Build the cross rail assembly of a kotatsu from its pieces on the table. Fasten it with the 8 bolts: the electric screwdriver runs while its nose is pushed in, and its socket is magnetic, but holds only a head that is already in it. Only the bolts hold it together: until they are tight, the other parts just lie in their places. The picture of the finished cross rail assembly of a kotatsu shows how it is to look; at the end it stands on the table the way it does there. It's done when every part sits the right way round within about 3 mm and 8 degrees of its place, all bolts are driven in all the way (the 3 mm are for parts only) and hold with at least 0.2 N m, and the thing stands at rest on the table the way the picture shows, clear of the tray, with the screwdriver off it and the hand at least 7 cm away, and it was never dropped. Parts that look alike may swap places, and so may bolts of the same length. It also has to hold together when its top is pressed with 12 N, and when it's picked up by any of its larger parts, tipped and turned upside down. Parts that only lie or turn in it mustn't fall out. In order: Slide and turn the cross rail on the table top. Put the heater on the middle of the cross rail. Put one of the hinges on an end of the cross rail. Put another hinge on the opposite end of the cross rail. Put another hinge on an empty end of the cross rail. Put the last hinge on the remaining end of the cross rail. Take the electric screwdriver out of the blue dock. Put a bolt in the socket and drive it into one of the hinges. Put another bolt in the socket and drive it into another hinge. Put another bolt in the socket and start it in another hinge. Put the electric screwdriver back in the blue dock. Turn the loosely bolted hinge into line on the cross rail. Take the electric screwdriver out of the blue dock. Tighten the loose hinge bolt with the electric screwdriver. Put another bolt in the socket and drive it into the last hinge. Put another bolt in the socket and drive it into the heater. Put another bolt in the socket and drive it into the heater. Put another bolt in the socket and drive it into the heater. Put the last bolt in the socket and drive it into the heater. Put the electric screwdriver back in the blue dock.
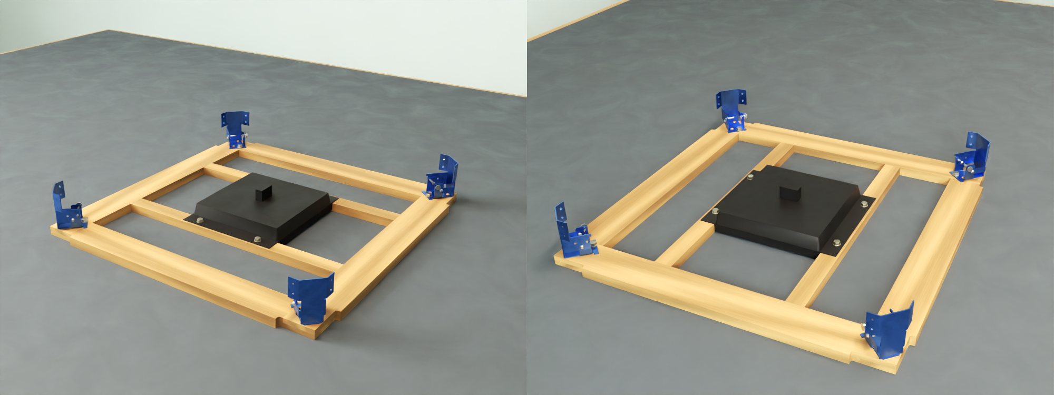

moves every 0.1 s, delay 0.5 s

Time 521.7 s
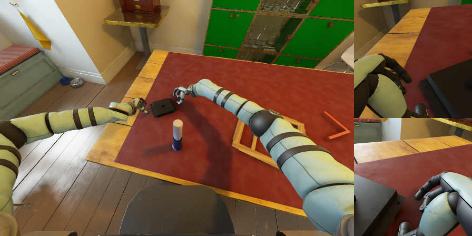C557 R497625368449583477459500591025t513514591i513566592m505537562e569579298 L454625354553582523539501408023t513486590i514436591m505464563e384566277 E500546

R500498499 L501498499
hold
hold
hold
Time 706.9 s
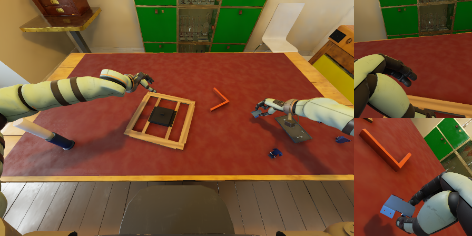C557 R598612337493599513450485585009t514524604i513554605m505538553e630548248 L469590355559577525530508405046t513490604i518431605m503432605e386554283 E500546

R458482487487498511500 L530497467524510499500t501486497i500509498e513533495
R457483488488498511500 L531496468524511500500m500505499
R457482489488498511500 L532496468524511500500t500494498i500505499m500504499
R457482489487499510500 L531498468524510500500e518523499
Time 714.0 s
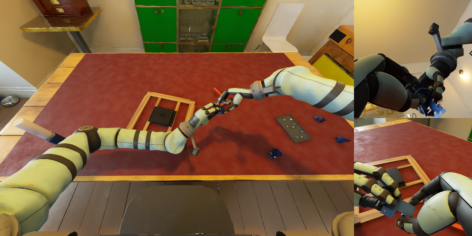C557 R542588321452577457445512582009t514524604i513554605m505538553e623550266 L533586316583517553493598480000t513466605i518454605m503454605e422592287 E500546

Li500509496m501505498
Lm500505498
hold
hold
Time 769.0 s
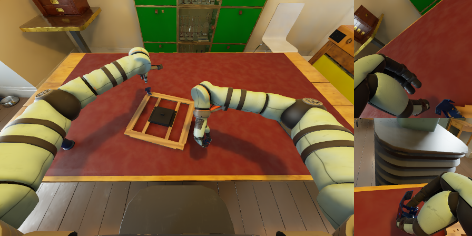C557 R518613299537587467432502427009t513523604i513551605m505538553e582570298 L451605385496600507545508411019t513477605i518445605m504445605e416563299 E500546

R491519499
R497517499501502500500
R500512499
hold
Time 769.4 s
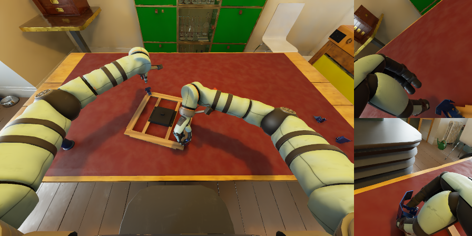C557 R503616300528587459416502446009t513523604i513551605m505538553e574579297 L451605385496600507545508411019t513477605i518445605m503445605e416563299 E500546

R500500498
hold
hold
hold
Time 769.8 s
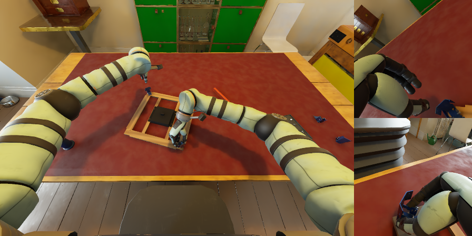C557 R501624300526587459413502450009t513523604i513551605m505538553e572583295 L451605385496600507545508411019t513477605i518445605m503445605e416563299 E500546

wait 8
Rt501513496
hold
hold
hold
hold
hold
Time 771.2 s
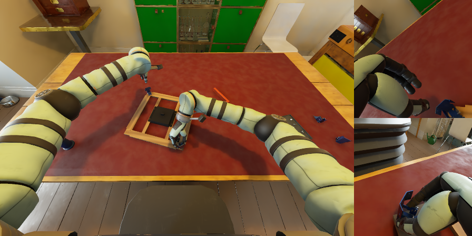C557 R501624300525587459413502450009t513523604i513551605m505538553e572583295 L451605385496600507545508411019t513477605i518445605m503445605e416563299 E500546

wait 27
R500499499499500501500
R501500500498500502500
R501501500498500502500
R501501500499500502500
R501501499500500501500
hold
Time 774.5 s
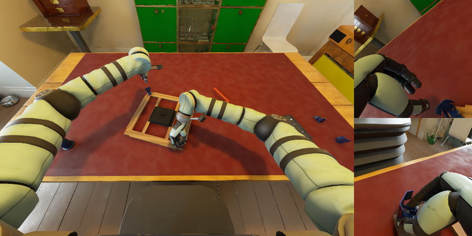C557 R501624300525587458413501450009t513523604i513552605m505538553e572584295 L451605385496600507545508411019t513477605i518445605m503445605e416563299 E500546

R500500498
R500500499
R500500499
hold
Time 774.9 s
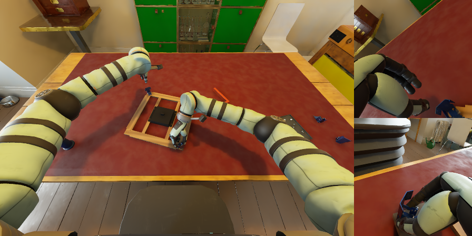C557 R501626300523587457413498450009t513523604i513552605m505538553e572584294 L451605385496600507545508411019t513477605i518445605m503445605e416563299 E500546

R500499499t500513496
hold
hold
hold
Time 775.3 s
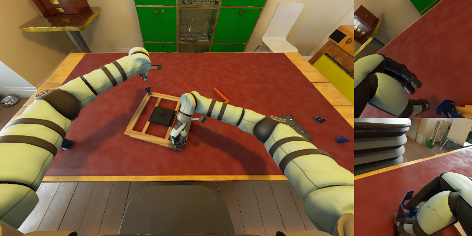C557 R501626300523587457413498450009t514523604i513551605m505538553e572585294 L451605385496600507545508411019t513477605i518445605m503445605e416563299 E500546

hold
hold
hold
hold
hold
hold
hold
hold
hold
hold
hold
hold
hold
hold
hold
hold
hold
Ri502488496
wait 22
Ri502489497
Rt500506499i501495499
Rt500499500i499500500
Ri500501500
Rt500498500i500502500
Rt500498500i500502500
Rt500497500i500503500
Rt500491500i500510500m500499504
Rt499493500m500500505
Rt499496500i500508500m500500505
Rm500500505
Rm500499504
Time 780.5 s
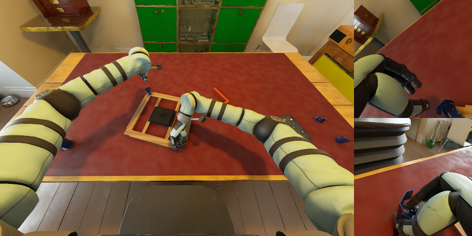C557 R501626300523587457413498450014t514520604i513555606m505538553e572585294 L451605385496600507545508411019t513477605i518445605m503445605e416563299 E500546

Rm500499504
R500496500
R499492502
R497486505
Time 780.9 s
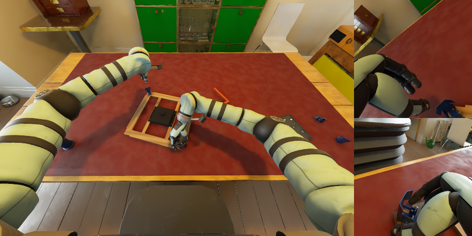C557 R501626300523587457413498450024t513514604i513564606m505537559e572585294 L451605385496600507545508411019t513477605i518445605m504445605e416563299 E500546

R496482507
R496477507
R497471506
R498474505
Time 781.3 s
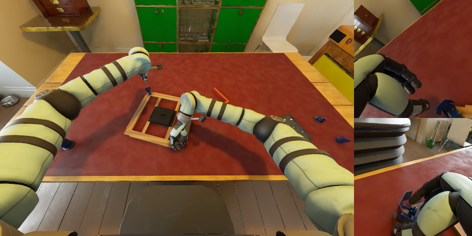C557 R501624301523587456413498450024t513514604i513565606m505537562e572584295 L451605385496600507545508411019t513477605i518445605m503445605e416563299 E500546

R499482503
R500490501
R500495499
hold
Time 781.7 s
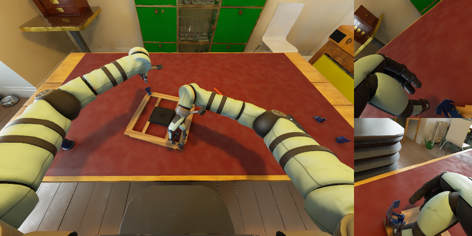C557 R499615304523587457413498450024t513514604i513565606m505537562e570579298 L451605385496600507545508411019t513477605i518445605m504445605e416563299 E500546

R500499499
hold
hold
hold
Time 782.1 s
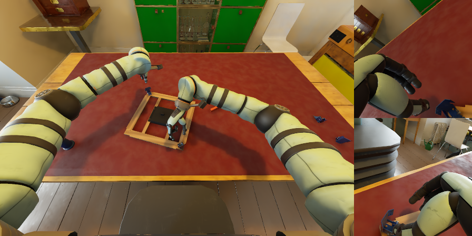C557 R499610306523587457413498450024t513514604i513565606m505537562e570576299 L451605385496600507545508411019t513477605i518445605m503445605e416563299 E500546

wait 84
R500498499
R500495499
R500491499
R500485499
R500482499
R501486499e498497501
R501491498
R500495498
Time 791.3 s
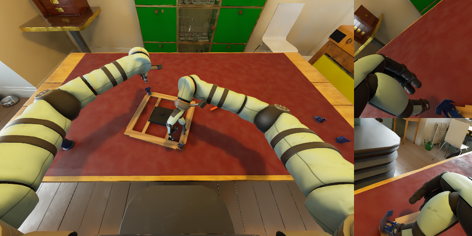C557 R499609306523587457413498450024t513514604i513565606m505537562e570575299 L451605385496600507545508411019t513477605i518445605m504445605e416563299 E500546

hold
R500498499
hold
hold
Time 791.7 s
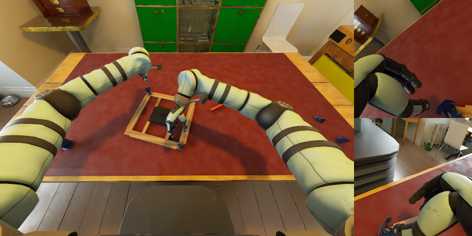C557 R499604306523587457413498450024t513514604i513565606m505537562e570574300 L451605385496600507545508411019t513477605i518445605m503445605e416563299 E500546

B500499500
B500495500
B500489500
B500482500
B500475500
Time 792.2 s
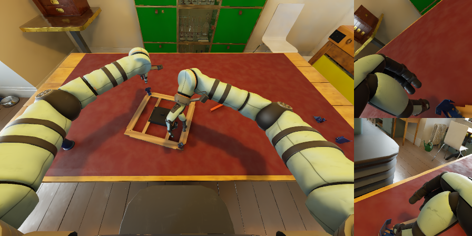C557 R499603306523587457413498450024t513514604i513565606m505537562e570574300 L451605385496600507545508411019t513477605i518445605m503445605e416563299 E500546

B500469500
B500463500
B500457500
B500452500
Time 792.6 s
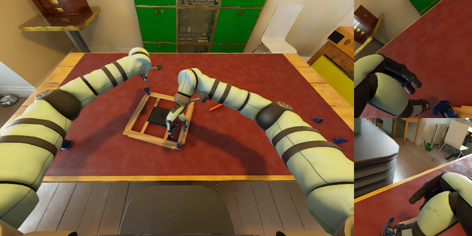C557 R499603306523587457413498450024t513514604i513565606m505537562e571574300 L452605385496600507545508411019t513477605i518445605m503445605e418563299 E500546

B500447500
B500443500
B500439500
B500436500
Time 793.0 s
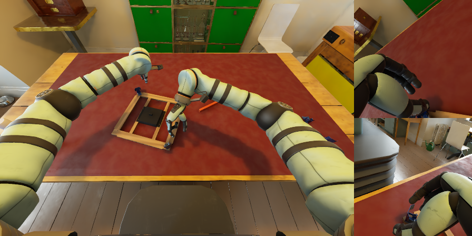C557 R499603306523587457413498450024t513514604i513565606m505537562e571574300 L452605385496600507545508411019t513477605i518445605m503445605e417563299 E500546

B501433500
B501431499
B500430499
B500429500
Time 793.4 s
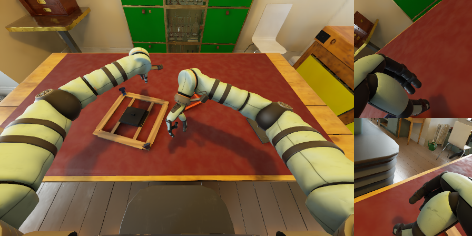C557 R499603306523587457413498450024t513514604i513565606m505537562e570574300 L451605385496600507545508411019t513477605i518445605m504445605e417563299 E500546

B500429500
B500430500
B500431500
B500432500
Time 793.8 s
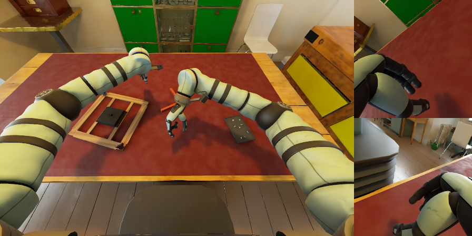C557 R499603306523587456413498450024t513514604i513565606m505537562e570574300 L451605385496600507545508411019t513477605i518445605m503445605e416563299 E500546

B500435500
B500439500
B500442500
B500446500
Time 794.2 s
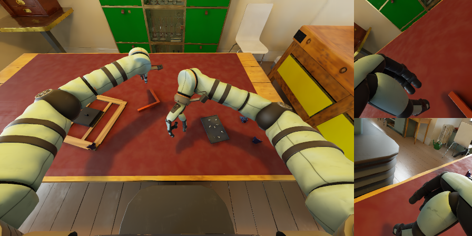C557 R498603306523587457413498450024t513514604i513565606m505537562e570574300 L451605385496600507545508411019t513477605i518445605m503445605e416563299 E500546

B500451500
B500456500
B501461500
B501467500
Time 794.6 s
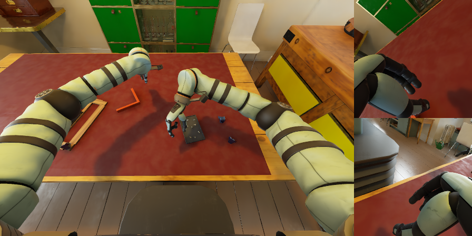C557 R498603306523587457413498450024t513514604i513565606m505537562e569574300 L451605385496600507545508411019t513477605i518445605m504445605e415563299 E500546

B500474500
B500480500
B500487500
B500494500
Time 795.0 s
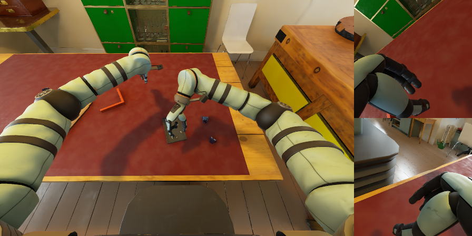C557 R498603306523587457413498450024t513514604i513565606m505537562e569574300 L451605385496600507545509411019t513477605i518445605m503445605e415563299 E500546

hold
hold
hold
hold
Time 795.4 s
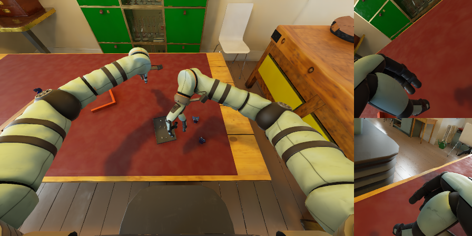C557 R498603306523587457413498450024t513514604i513565606m505537562e569574300 L451605385496600507545509411019t513477605i518445605m503445605e415563299 E500546

hold
hold
hold
hold
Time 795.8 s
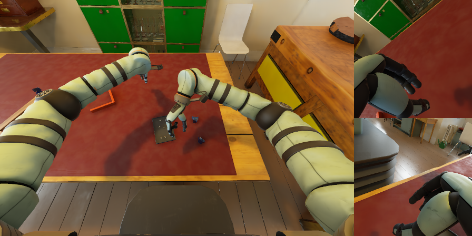C557 R499603306523587457413498450024t513514604i513565606m505537562e570574300 L451605385496600507545508411019t513477605i518445605m503445605e417563299 E500546

hold
hold
hold
hold
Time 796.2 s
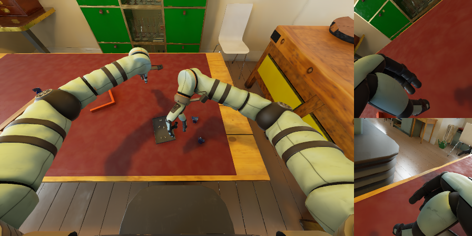C557 R499603306523587457413498450024t513514604i513565606m505537562e570574300 L451605385496600507545508411019t513477605i518445605m504445605e416563299 E500546

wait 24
L500497498
L500494497
L498490495500502500500
L494489484499509500500
L489490471499515500500
L485489462499520500500
L483489456498523500500
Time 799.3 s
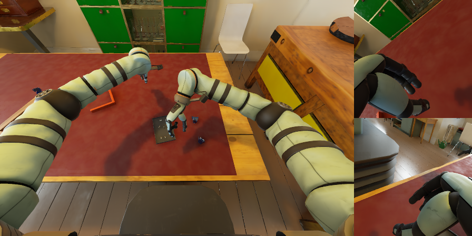C557 R499603306523587457413498450024t513514604i513565606m505537562e570574300 L451605385496600507545508411019t513477605i518445605m504445605e416563299 E500546

L481489455497524500500
L480488456497524501500
L480488455497524501500
L480488454497524500500
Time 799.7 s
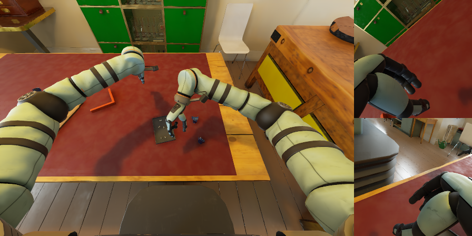C557 R499603306523587456413498450024t513514604i513565606m505537562e570574300 L448601376497600507530508405020t513477605i518445605m504444605e400562292 E500546

L481489455497524500500
L481491456497523500500
L483491459497521500500
L486490464498519500500
